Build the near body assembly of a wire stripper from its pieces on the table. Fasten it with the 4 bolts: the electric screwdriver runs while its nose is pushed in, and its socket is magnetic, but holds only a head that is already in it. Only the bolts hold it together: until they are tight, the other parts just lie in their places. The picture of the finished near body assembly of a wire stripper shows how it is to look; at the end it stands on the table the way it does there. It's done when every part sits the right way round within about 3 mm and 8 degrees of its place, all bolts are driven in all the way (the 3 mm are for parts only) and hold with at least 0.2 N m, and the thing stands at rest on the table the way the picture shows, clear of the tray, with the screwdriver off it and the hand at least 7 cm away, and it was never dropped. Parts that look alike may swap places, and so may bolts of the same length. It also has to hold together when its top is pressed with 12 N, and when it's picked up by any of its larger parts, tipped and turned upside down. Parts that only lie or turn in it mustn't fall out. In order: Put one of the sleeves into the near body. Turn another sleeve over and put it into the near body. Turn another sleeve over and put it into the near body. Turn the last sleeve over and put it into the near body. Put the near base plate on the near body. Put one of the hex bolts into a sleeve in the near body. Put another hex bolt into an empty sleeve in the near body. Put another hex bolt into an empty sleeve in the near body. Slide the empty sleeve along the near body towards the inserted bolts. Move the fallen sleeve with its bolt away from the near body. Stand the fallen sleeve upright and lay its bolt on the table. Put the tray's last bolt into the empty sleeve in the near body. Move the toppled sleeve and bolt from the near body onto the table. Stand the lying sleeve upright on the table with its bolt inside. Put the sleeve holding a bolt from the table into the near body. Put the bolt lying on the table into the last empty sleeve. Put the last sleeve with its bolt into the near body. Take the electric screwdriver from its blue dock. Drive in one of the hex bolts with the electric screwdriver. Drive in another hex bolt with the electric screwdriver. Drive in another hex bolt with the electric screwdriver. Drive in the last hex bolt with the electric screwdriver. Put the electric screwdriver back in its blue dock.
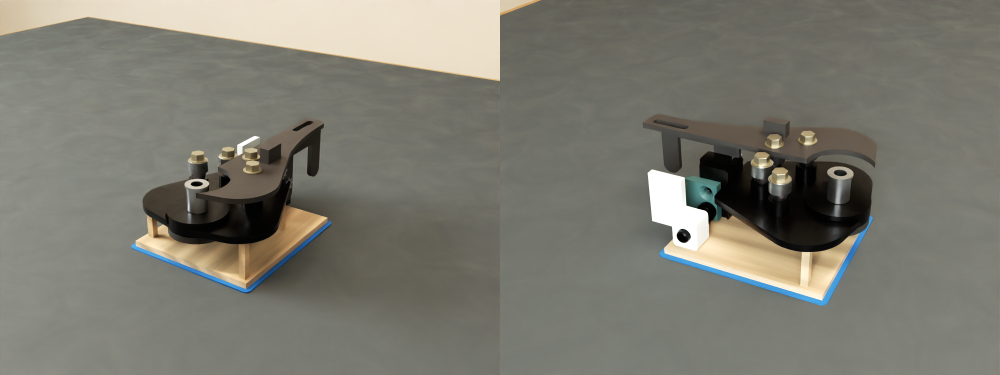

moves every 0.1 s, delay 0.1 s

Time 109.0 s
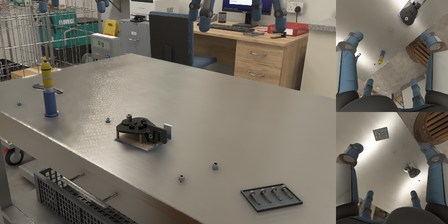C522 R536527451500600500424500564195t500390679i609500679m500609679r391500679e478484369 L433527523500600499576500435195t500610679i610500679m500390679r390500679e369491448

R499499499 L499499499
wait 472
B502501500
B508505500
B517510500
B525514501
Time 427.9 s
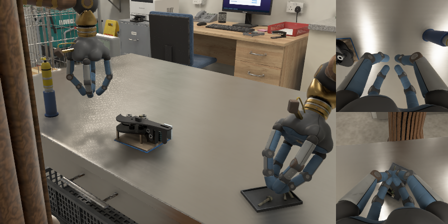C522 R562610418449572453489549586003t500491679i509502678m500514676r490502679e582498368 L437597531500600500400500492028t500524679i524500679m500476679r477501679e347504482

R509478507t500490500i509498501m500505503r491498500
R508478506t500494501i507499501m500504503r494499501
R508478506t500491500i510499501m500508501r490500501
R506484504t500488501i513500501m500512501r487500501
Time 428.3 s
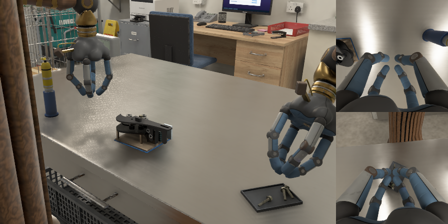C522 R566600422450572453489549587016t500482679i518500678m500518679r483500678e585493368 L437597531500600500400500492028t500524679i524500679m500476679r477501679e347504482

R502493501t500484500i517500500m500516500r483500500e503495507
Rt500482500i519500500m500518500r481500500
Rt500482500i519500500m500519500r481500500
Rt500482500i519500500m500519500r481500500
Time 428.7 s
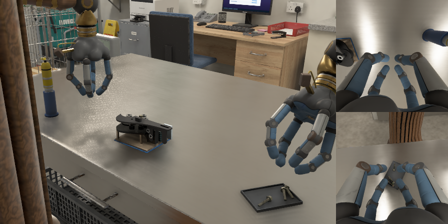C522 R567599422449572453489549586057t500461679i538500678m500537678r462500678e585492369 L437597531500600500400500492028t500524679i524500679m500476679r477501679e347504482

Rt500483500i519500500m500519500r481500500
Rt500483500i519500500m500519500r481500500
Rt500485500i516500500m500516500r484500500
hold
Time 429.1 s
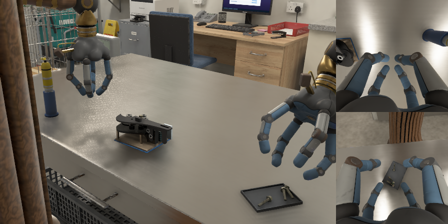C522 R567599422449572453489549586100t500440679i560500678m500559679r440500678e585492369 L437597531500600500400500492028t500524679i524500679m500476679r477501679e347504482

Rt500496500
hold
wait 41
R497500498501501499500t500504500i497500501m500496501r503500501
R491502495503502496500t500510500i491500501m500491501r509500501
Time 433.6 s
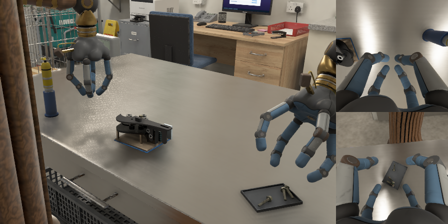C522 R567599422449572453490549587109t500436679i564500678m500564679r436500678e585492368 L437597531500600500400500492028t500524679i524500679m500476679r477501679e347504482

R486504492505503494500t500512500i488500500m500488500r512500500
R484505491506503493500t500512500i488500500m500487500r512500500
R485505491506504493500t500512500i487500500m500487500r513500500
R485505491506504493500t500512500i488500500m500487500r512500500
